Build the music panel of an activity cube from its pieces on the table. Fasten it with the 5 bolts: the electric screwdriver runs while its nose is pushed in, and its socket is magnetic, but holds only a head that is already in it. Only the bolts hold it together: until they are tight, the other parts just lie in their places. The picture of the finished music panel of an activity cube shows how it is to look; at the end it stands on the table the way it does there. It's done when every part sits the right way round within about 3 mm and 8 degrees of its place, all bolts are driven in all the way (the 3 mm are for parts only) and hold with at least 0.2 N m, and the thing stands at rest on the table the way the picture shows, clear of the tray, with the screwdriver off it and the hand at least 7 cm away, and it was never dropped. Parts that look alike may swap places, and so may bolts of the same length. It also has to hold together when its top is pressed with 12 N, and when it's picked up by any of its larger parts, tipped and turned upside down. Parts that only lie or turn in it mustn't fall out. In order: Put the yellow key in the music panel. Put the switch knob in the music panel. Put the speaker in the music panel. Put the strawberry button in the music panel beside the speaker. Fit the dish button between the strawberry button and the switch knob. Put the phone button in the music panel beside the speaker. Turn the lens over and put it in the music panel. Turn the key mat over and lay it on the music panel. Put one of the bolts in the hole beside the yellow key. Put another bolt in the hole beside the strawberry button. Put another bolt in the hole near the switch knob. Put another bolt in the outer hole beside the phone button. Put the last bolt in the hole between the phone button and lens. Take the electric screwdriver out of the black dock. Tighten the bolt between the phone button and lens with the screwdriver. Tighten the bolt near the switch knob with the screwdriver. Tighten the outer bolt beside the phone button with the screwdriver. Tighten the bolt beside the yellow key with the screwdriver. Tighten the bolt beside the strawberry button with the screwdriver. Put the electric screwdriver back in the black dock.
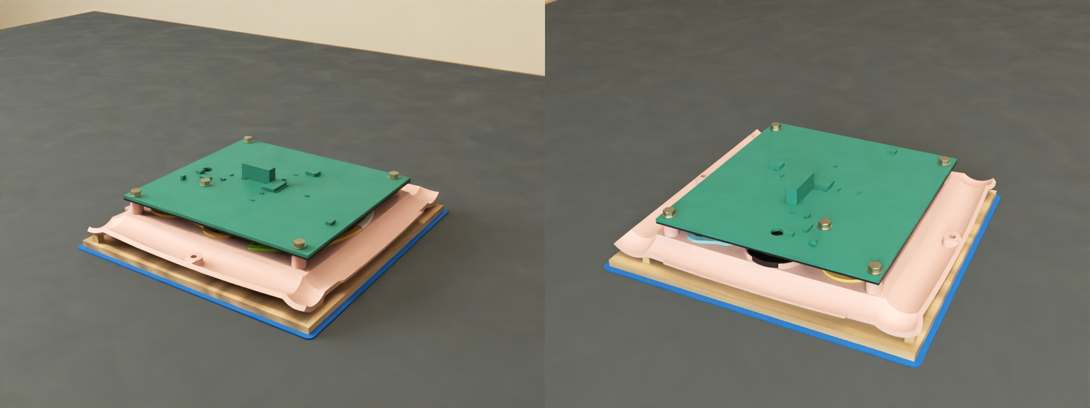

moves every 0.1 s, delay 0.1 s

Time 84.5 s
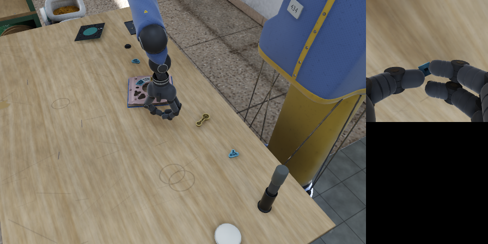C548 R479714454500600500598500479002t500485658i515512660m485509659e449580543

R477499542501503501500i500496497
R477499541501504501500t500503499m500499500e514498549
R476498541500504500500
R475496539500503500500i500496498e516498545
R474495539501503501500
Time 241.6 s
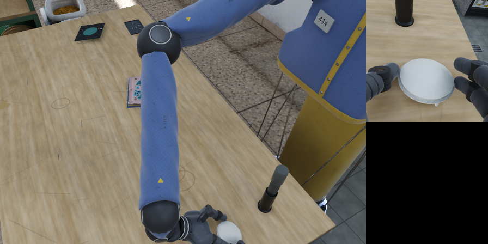C548 R537719335574564520534489407078t500449676i515547678m485551678e486605417

R503494500495488514500
R503496500494488514500
R504497500494489513500
R504496501493489513500m500496500
R504496501492489513500i500501500e504475494
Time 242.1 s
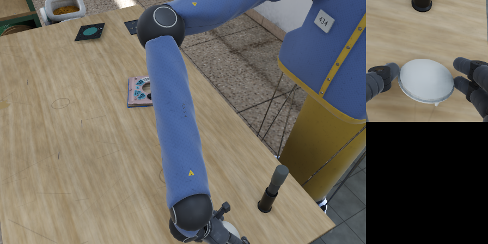C548 R537718336553581526554491416077t500449676i515547678m485551678e488591411

R504497501492490513500t500502500
R504498501491490513500
R504500502491489512500
R503497502491489512500t500504500i500499500m500495500
R503497502490490511500
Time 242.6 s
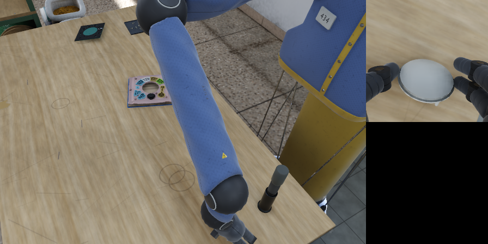C548 R538717336524595519573495432078t500449677i515547678m485551679e489579410

R503498503489490510500
R502499503489489510500e499485504
R502499503489489510500t500503500
R502499502488490509500t500502500i500501500m500496500
R502499502487490509500
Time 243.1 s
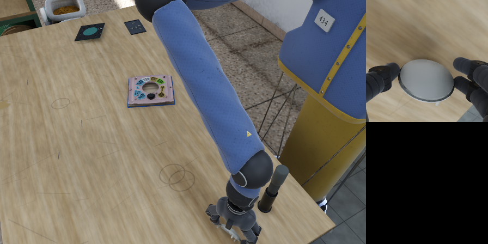C548 R538717337502600502586500450077t500449677i515547678m485551679e489570412

R502500503488489508500
R501500502488489507500e494496510
R501501502487490507500t500503500m500495499
R502502502487490506500t500504500i500499500
R501501502487490506500
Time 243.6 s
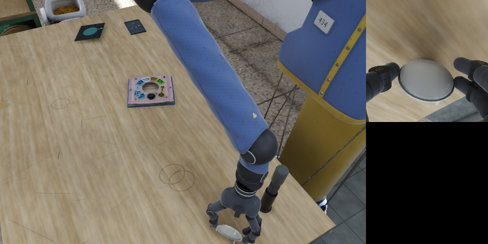C548 R538718337490597480594503466077t500449677i515547678m485551679e486567416

R500502502487490505500
R500502502487490504500t500503500m500496500
R500503503487490504500t500502500i500501500e474531539
R501502502487491503500m500497500e470544550
R500503502487491502500t500501500e471549556
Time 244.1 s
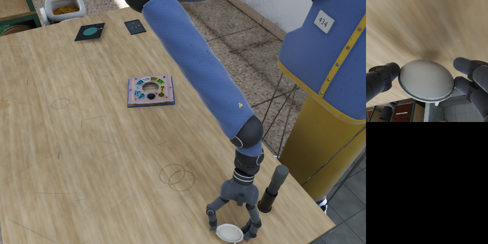C548 R538719338487587453599507485077t500449677i515547678m485551678e477575429

R500503502488491502500t500502500e477544554
R500504502488492501500m500495500e482541550
R500502500489492501500t500504500i500499500m500494500e485541551
R501505501492493501500e490538543
R499502500495496500500
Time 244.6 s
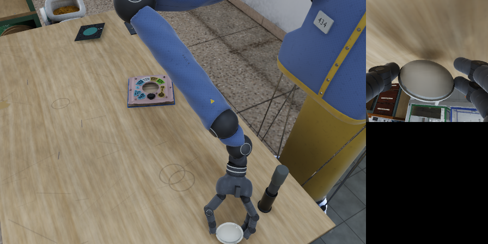C548 R537721338492576435600509498077t500449677i515547678m485551678e466597455

R501504500500498499500m500496500
R502502500504499499500t500503500
R501500500507500500500t500502500i500501500
R501499501509500499500m500497500
R501499502511500499500
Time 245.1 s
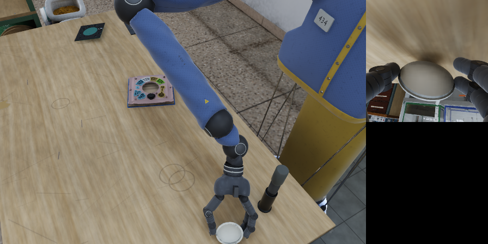C548 R537722339495576435600509503077t500449677i515547678m485551678e466598457

R501499502513500499500
R501500502513500500500m500495500
R502500501513500500500m500497500
R501500501514501499500e512480470
R501501501514501499500
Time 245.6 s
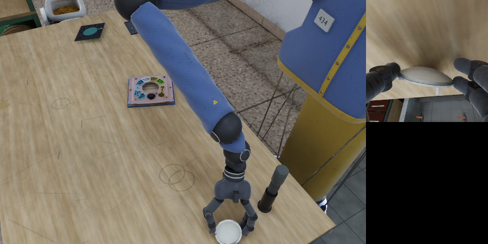C548 R537723340497588453600506505076t500450677i515547678m485550678e470589444

R501501500513500500500
R502501500513500500500
R501500500513500499500t500499500i500502500m500501500
R501499500499500500500
R501499500494500501500
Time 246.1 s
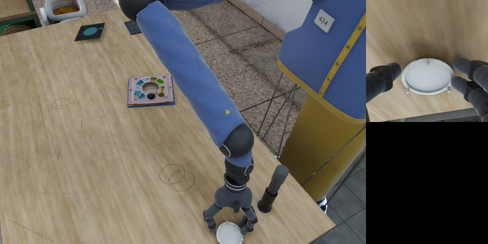C548 R537724342499597475600503506074t500451677i515548678m485548678e476582430

hold
hold
hold
hold
hold
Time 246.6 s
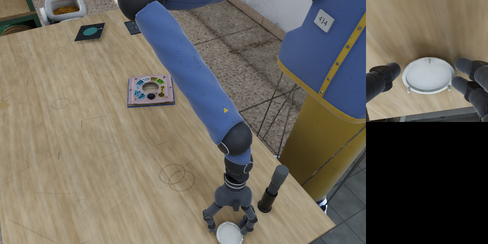C548 R537724341498595470600504506076t500450677i515549678m485549678e474583433

hold
R501499500502500500500
R502500499509500500500
R502500498515500500500
R502500498514500500500
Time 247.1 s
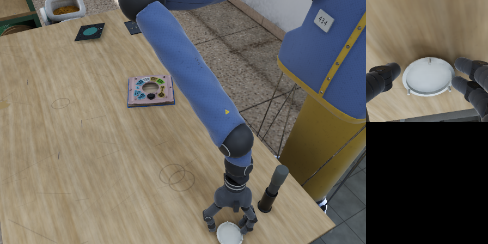C548 R537724342499596473600503506076t500450677i515549678m485549678e476582430

R501501499512500500500e514495477
R501502501510500499500
R501501500508500500500
R501501500
hold
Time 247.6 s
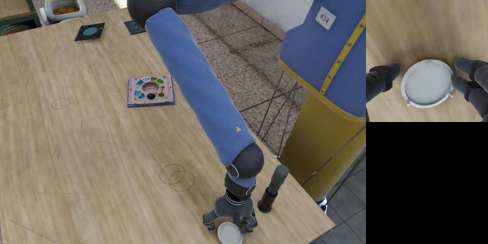C548 R537725342500600496600500507076t500450677i515549678m485549678e483580418

hold
hold
hold
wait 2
Rt500491500i500508500m500508500
Rt500490500i500510500m500510500
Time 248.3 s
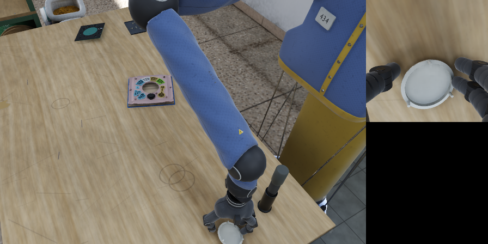C548 R537725342499600497600501507076t500450677i515549678m485549678e484579417

Ri500508500
hold
hold
hold
R501498500
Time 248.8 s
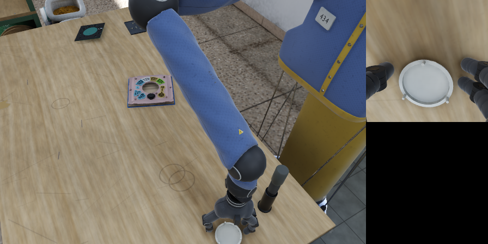C548 R537725342499600497600501507095t500441677i515558678m485558678e484579417

R501496500
R501492500
R501488500
R501484500
R501482499
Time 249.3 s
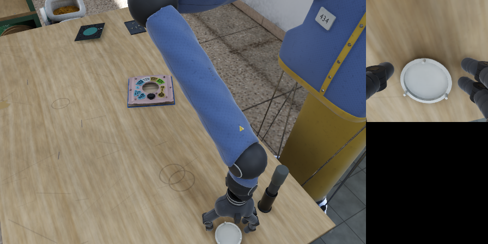C548 R537723342499600497600501507095t500441677i515558678m485558678e484577418

R501482498
R502485499
R502490499
hold
hold
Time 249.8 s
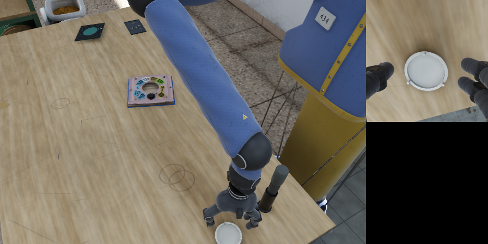C548 R537714342499600497600501507095t500441677i515558678m485558678e483572419

R501499500
hold
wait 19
R501500499501502500500t500502500i500499500m500499500
R501501497501506500500t500509500i500494500m500494500
R502503495501510500500t500516499i500488500m500488500e502506496
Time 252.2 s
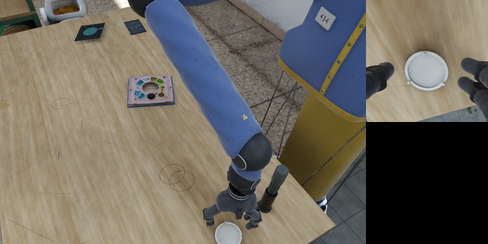C548 R537714342499600497600501506095t500441677i515558678m485558678e483572419

R502505494501513500500t500526496i500480498m500480498
R502505492501515500500t500525495i500479497m500479497
R502506491501515499500t500494501i500501500m500501500
R502506493501515499500t500489502i500505501m500505501
R501505495501514500500t500488503
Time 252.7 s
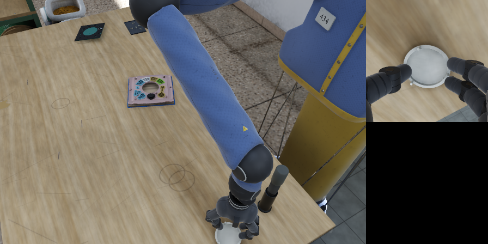C548 R538718337500600500598499478056t500461675i515540677m485541677e485578416

R502505496501511500500t500498501i500500501m500500501
R502504496500507500500m500499500
R502505497500504500500i500499500m500499500
R502506499e503504496
R502505500
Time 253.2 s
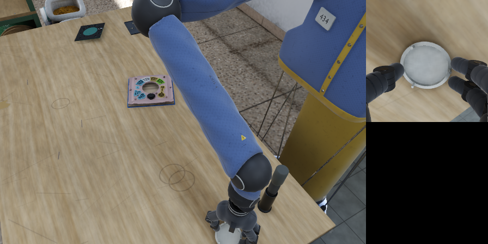C548 R538721336501600501593499463065t500455677i515543678m485543678e485583415

hold
hold
hold
R501499500
hold
hold
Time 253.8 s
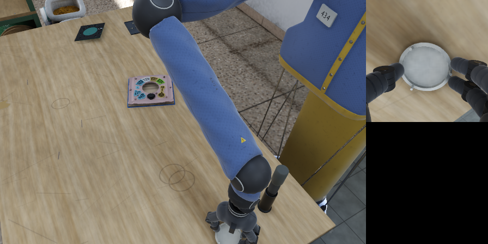C548 R538722336501600501593499463065t500455677i515543678m485543678e486583414

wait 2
R500500500
R500501500
hold
R501500501
hold
R502501500
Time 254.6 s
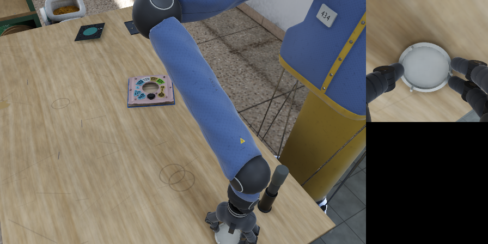C548 R538723336501600501593499463065t500455677i515543678m485543678e486584414

hold
R501501499
Rt500500499
R501499500
hold
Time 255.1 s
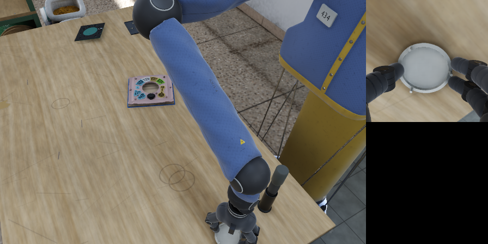C548 R538723336501600501593499463065t500455677i515543678m485543678e486584414

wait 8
Rt500505500i500495500m500495500
R501500500
Ri500495500m500495500
R501501500t500501500i500499500m500499500
Rt500505500i500497500m500497500
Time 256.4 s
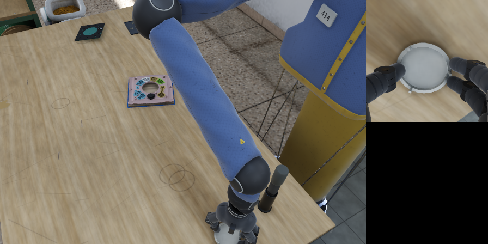C548 R538723336501600501593499463061t500457676i515541678m485541678e486584414

hold
R501500500
Rt500505499i500496499m500496499
Rt500507499i500494499m500494499
Rt500508498
Rt500509498i500494499m500493499
Rt500509498i500493499m500493499
Rt500508499
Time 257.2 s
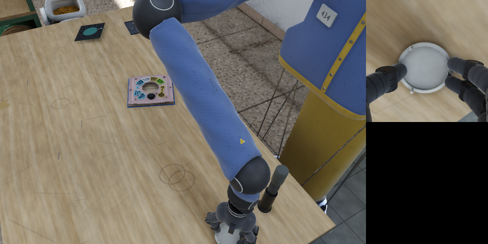C548 R538723336501600501593500463055t500460676i515538677m485538677e486584414

Re494533512
hold
hold
R501502500500500501500
hold
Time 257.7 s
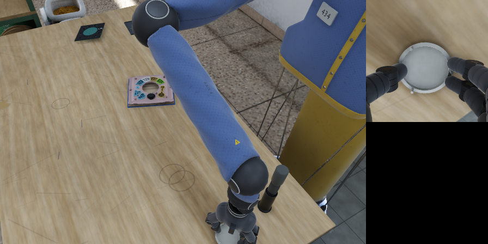C548 R538723336501600501593499463055t500460676i515538678m485539678e484591417

R501501500
R501495502
R500486505500499500500
R496476512500496500500
R492470520500494500500
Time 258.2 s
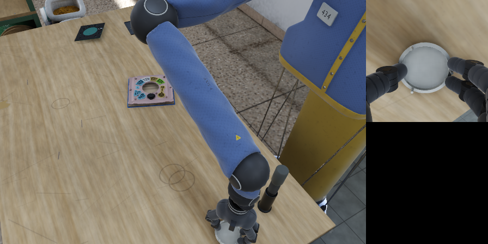C548 R538719337501600500593500464055t500460676i515538678m485539678e484590418

R487473530500493500500
R483481538500492500500e480481534
R482490541501492500500
R482496542501493500500
R482499542501494500500
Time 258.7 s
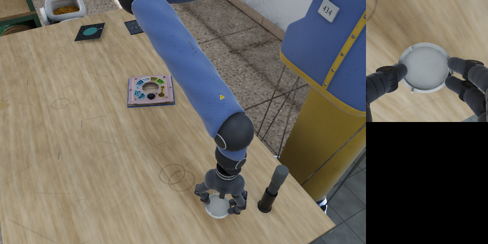C548 R529709357500600500598500478055t500460676i515538678m485539678e474579435

R481497542501495500500e484492541
R483499543501494500500
R484499544501493500500
R483498542500493500500e488494544
R484501543500493500500
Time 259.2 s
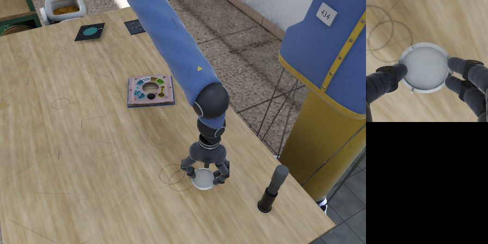C548 R518709381500600500600500490055t500460676i515538678m485539678e465576458

R481500544501493500500
R478498543501493500500e492493549
R479498542501493500500
R482497542501493500500
R482499543501493500500e498496552
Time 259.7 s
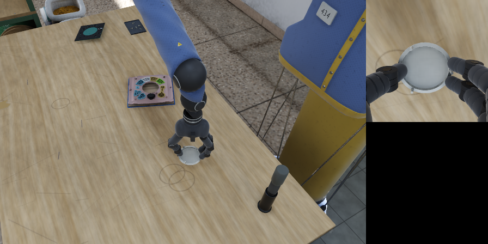C548 R507709405500600500600500505055t500460676i515538678m485539678e460572484

R482499542500494500500
R481498543500494500500e502495553
R481496543501493500500
R481498543501493500500
R481500546500493501500
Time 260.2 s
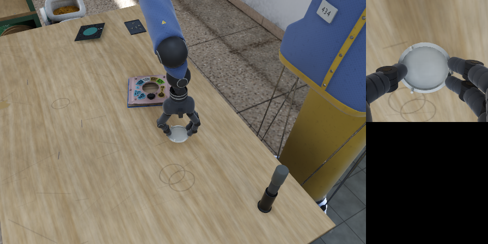C548 R497708427500600500599500516055t500460676i515538678m485539678e461569513

R480499545500493501500e513497556
R481499542501493500500
R483498541501493500500
R484497542500493500500
R484500542500493500500e521512554
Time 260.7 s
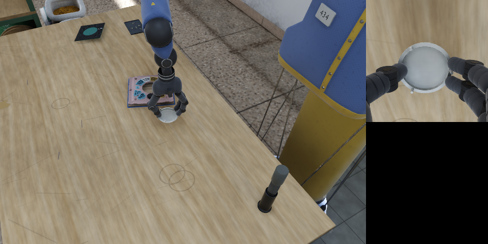C548 R485708455500600500595500531055t500460676i515538678m485539678e468568544

R482500541501493501500e525525556
R482501541501493501500
R483501541501494500500
R481497540500494501500
R482499542500493501500
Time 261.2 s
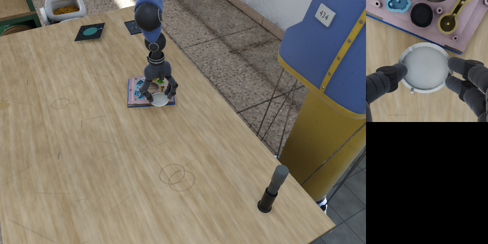C548 R474709478501600500590500544055t500460676i515538678m485539678e481576572

R484500542500493501500e527503536
R485502542501494500500
R486504538501495500500
R487506534500495501500
R490507526500495501500
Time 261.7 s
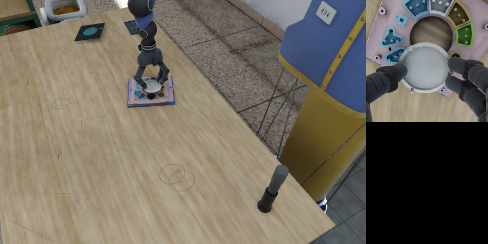C548 R465711501501600500584500554055t500460676i515538678m485539678e496578591

R494508518501496501500e511509511
R497505509501498501500
R499500503
hold
hold
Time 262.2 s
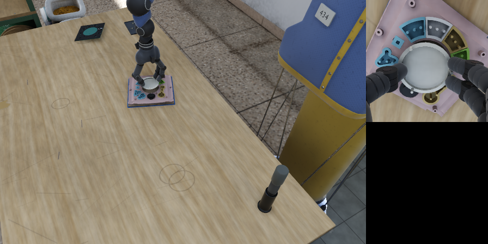C548 R462714508500600500581500558055t500460676i515538678m485539678e502581597

hold
hold
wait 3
R501498499500499500500
hold
hold
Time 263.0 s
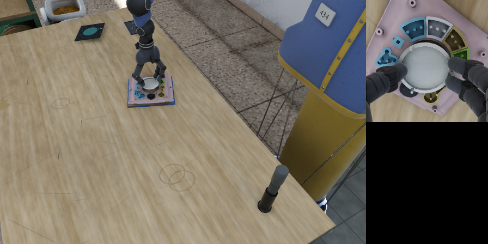C548 R462714508500600500581500559055t500460676i515538678m485539678e501581597

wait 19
R502501501500502500500
R503505502501503500500
R503506502501502500500
R502505500500501500500
R502503500
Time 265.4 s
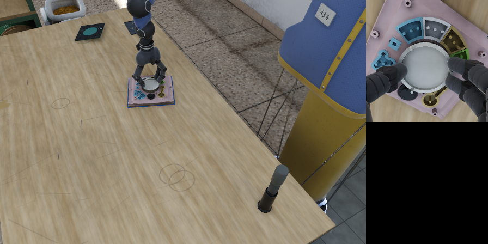C548 R463716508500600501582499557055t500460676i515538678m485539678e501581596

hold
R501498500
hold
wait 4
R501497500
hold
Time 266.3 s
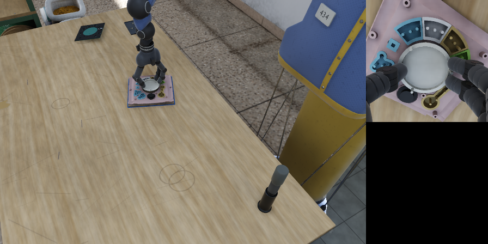C548 R463717509500600501583500556055t500460676i515538678m485539678e501581596

hold
R501498500
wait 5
R501499499
R501500499
R501501499
R501501500
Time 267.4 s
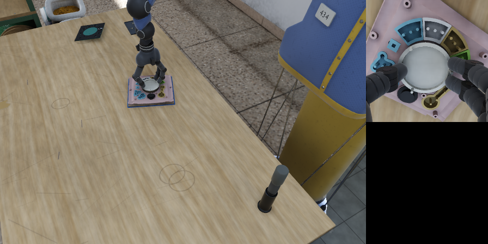C548 R462717509500600501583500556055t500460676i515538678m485539678e501582596

R501501500
hold
R501500499
R501501500
R501501500
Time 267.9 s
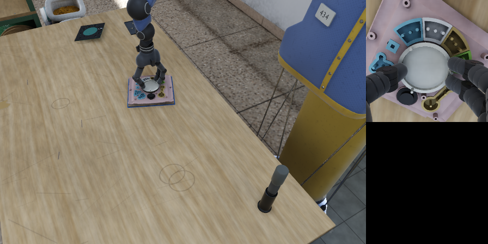C548 R462718509500600501583500556055t500460676i515538678m485539678e500582596

R501501500
R501501499
R501501499e501506501
R501500499
R501500500
